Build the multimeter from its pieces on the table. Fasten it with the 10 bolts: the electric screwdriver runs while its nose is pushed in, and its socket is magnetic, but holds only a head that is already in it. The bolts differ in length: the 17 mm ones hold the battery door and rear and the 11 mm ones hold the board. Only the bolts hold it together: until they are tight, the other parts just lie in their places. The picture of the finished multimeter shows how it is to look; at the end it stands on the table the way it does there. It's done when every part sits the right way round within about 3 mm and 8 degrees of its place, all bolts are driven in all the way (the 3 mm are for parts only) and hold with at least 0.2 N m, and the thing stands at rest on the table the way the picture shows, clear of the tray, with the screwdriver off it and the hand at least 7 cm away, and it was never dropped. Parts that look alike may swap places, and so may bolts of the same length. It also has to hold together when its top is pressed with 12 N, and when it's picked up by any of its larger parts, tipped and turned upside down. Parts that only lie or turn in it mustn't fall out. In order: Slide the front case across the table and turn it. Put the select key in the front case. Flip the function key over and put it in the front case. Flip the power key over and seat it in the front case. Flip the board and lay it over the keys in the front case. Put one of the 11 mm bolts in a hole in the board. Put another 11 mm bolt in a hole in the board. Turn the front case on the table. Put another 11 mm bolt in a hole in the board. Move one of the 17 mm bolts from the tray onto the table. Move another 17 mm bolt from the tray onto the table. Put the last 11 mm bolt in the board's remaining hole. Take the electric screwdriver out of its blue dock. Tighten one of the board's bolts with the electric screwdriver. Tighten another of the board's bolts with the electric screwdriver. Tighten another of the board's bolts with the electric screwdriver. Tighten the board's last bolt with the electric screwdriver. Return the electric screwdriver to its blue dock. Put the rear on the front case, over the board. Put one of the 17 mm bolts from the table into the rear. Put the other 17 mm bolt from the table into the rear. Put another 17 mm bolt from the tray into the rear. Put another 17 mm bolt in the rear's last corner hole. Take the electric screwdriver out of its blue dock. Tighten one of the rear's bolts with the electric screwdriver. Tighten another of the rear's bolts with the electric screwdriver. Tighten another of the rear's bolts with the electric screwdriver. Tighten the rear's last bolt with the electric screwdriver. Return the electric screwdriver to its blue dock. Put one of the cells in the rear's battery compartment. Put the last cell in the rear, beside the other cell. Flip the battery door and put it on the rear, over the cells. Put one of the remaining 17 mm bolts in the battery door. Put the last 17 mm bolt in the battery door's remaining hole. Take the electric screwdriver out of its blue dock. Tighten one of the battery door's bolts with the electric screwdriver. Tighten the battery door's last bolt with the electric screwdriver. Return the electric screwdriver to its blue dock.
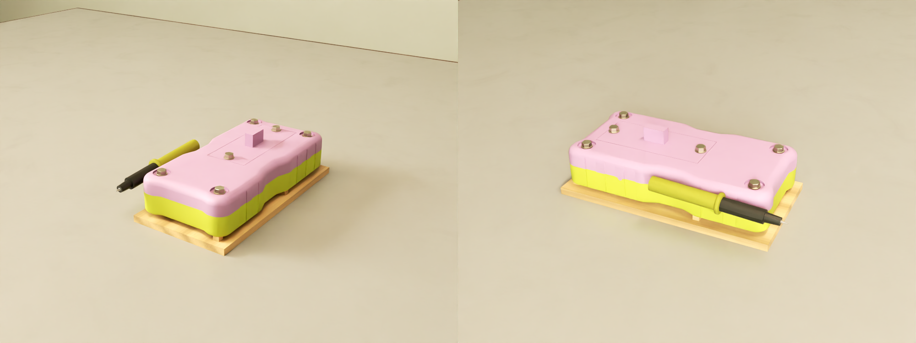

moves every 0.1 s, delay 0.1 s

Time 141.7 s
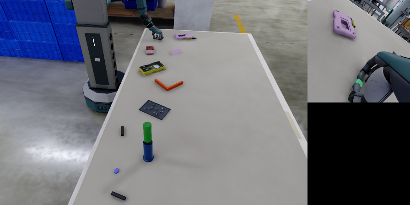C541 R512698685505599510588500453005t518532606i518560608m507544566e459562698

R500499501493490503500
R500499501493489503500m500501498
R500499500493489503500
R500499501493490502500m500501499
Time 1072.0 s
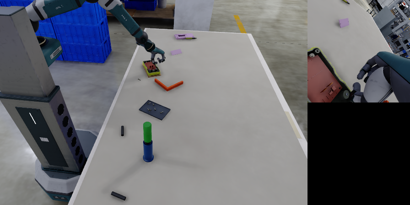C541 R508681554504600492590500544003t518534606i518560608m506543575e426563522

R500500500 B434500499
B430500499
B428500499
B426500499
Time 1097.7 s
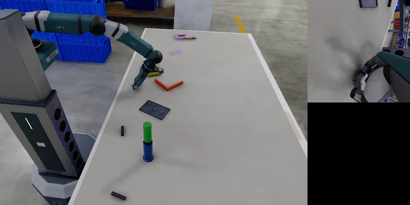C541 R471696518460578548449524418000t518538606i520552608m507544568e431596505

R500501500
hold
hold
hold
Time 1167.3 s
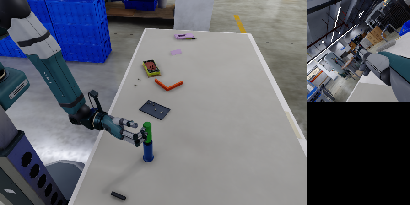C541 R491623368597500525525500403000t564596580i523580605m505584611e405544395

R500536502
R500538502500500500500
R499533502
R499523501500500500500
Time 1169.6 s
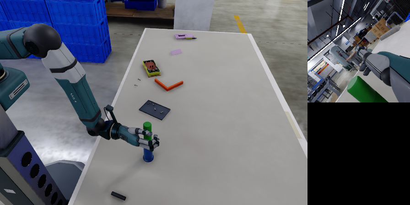C541 R501648383594500535535500406000t564596580i523580605m505584611e417567399

R505500518500497500500
R504499515500497500500
R503499511
hold
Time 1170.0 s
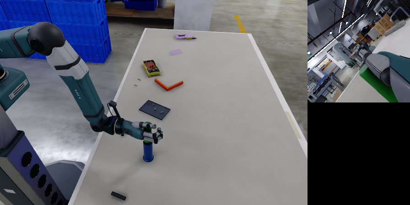C541 R503648391592500539539500408000t564596580i523580605m505584611e418567403

Rt501499500
Rt500499500i500497499m500496499
Ri500487493m500485492
hold
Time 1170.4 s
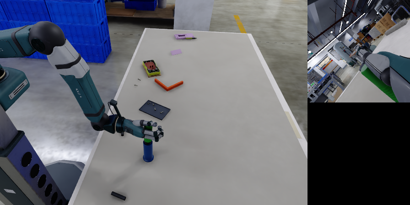C541 R504648392592500540540500408000t565596580i523580605m505584611e418567404

Ri500496497m500495497
Rt499501500i500497498m500497498
Rt498502500i500497497m500496497
Rt496502499i500496497
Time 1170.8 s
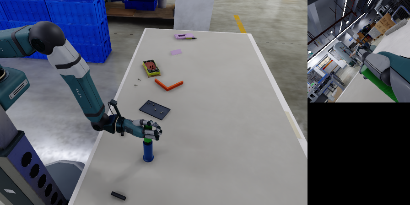C541 R504648392592500540540500408000t564595580i523569599m505571604e418567404

Rt496502499i499496496m500495496
Rt502499500i499497498m500497498
Rm500498498
Rt503499500i500498498m500498498
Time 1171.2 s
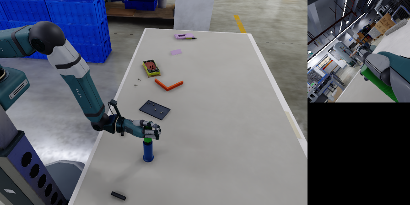C541 R504648392592500540540500408000t561597579i522564594m505565599e418567404

Rt499501500i500497497m500497497
Rt496502500i500496496m500496496
Ri500496495m500496495
Ri500496496m500496495
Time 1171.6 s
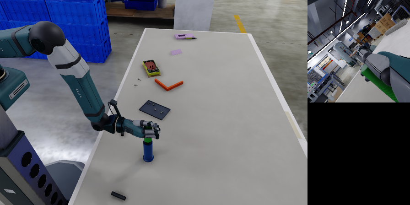C541 R504648392592500540540500408000t562597579i522560591m505561595e418567404

R501500500i500496495m500496495
R503500500t500499500i500496495m500496494
R505500499t503498500m500497495
R506500499t504498500i501497496m500497495
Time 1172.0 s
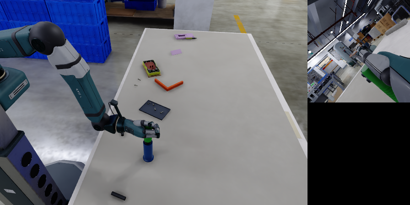C541 R505648392592500540540500408000t561597579i522556587m505556588e418567404

R504500499i500497495m500497495
Rm500498495
Ri500497495m500498495
Rm500498495
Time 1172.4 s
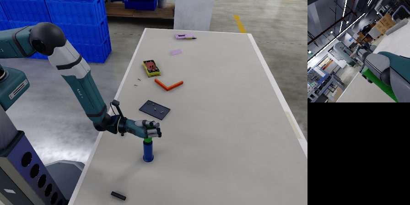C541 R506648392592499540540500408000t565595579i522554584m505553584e419568404

Ri500497495m500498495
Rm500498495
hold
R499499500m500498495
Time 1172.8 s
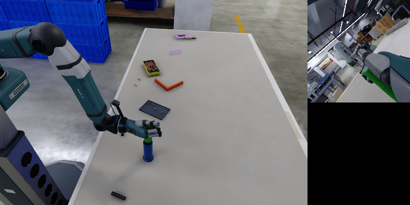C541 R506648392592499540540500408000t566595579i522552583m505552582e419568404

R499489500i500498495
R499477500m500498495
R500465500i500498495m500498495
R500460501m500498495
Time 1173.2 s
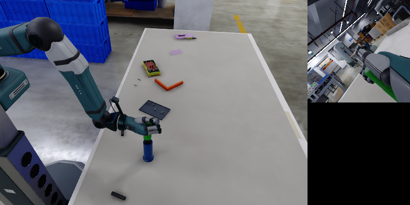C541 R506643392592499540540500408000t566595579i522551581m505551580e418564404

R500454501i500498495
R499451501499500501500m500498495
R499451501i500498495
R500456501
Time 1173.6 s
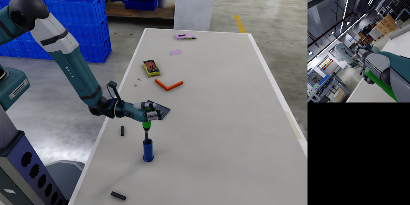C541 R506623392592499540540500408000t566595579i522549580m505549579e411549405

R500472501i500498495m500499495
Rm500499495
hold
Rm500499495
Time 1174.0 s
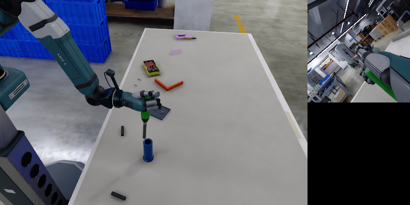C541 R506614392592500540540500408000t566595579i522548579m505548579e406539407

R500499500i500498495
hold
Rm500499495
hold
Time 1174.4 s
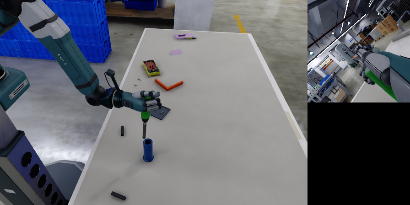C541 R506614392592500540540500408000t566595579i522547579m505548578e406539407

Ri500499494m500499494
hold
hold
Rm500499494
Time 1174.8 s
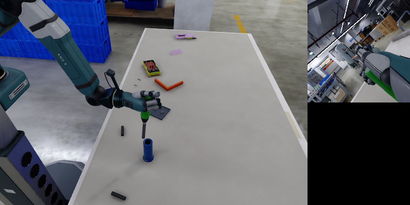C541 R506614392592500540540500408000t566595579i522547579m505547578e406539407

Ri501499494
hold
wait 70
R500500501
R499500513500498501500
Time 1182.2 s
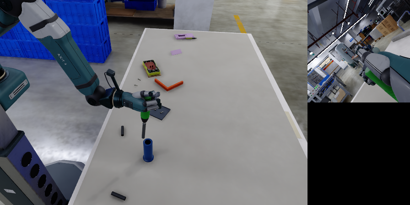C541 R506614392592500540540500408000t566595579i522547579m505546578e406539407

R497500528500495500500
R496500542500493500500
R496501550500492500500
R496500554500491500500
